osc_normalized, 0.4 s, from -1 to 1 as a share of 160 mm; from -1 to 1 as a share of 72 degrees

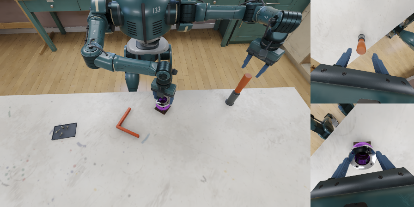R 423 88 84, -4 2 -100, 44 90 0, 79. L 399 473 255, 0 0 -100, -82 -58 0, 61. Base. Camera 882 43 724, -56 0 -83, 2 100 -1

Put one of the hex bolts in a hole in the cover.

[-0.001, -0.006, -0.010, 0.002, -0.003, -0.001, -0.72, 0.000, 0.000, 0.000, 0.000, 0.000, 0.000, -0.11, 0.000, 0.000, 0.000]
